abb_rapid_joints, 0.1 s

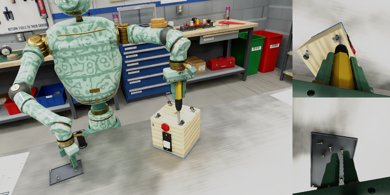R joints 65 20 -85 63 92 -87 -49, 525 -146 49, 0 0 -100, 87 49 0, 9. L joints 95 39 -82 58 126 -119 60, 592 346 325, -1 -1 -100, 0 -100 1, 28. Torso joints 382. Base. Camera 1318 51 730, -87 19 -46, 26 96 -9
T_ROB_R: MoveAbsJ [65.3,20.1,-85.2,63.5,92.4,-86.8,-48.5], vmax, fine, tool0;
T_ROB_R: g_MoveTo 9.1;
T_ROB_L: MoveAbsJ [94.6,38.6,-82.2,58.2,126.4,-119.3,60.2], vmax, fine, tool0;
T_ROB_L: g_MoveTo 27.7;
Set_torso [381.8];
Set_base [0.0,0.0,0.0];

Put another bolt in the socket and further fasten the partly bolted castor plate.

T_ROB_R: MoveAbsJ [65.3,20.0,-85.2,63.3,92.4,-86.8,-48.6], vmax, fine, tool0;
T_ROB_R: g_MoveTo 9.5;
T_ROB_L: MoveAbsJ [94.1,38.3,-82.1,57.7,125.8,-118.8,59.6], vmax, fine, tool0;
T_ROB_L: g_MoveTo 0.0;
Set_base [0.0,-0.1,0.0];
